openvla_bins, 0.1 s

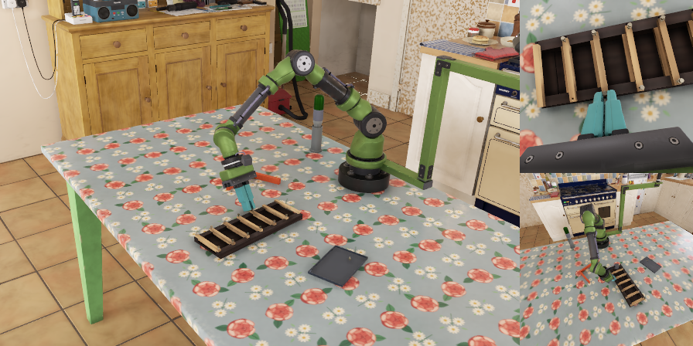R -33 97 1603, 32 95 5, -73 28 -62, 6. Camera 814, 2 -90 -43

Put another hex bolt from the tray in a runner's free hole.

128 128 128 128 128 128 57
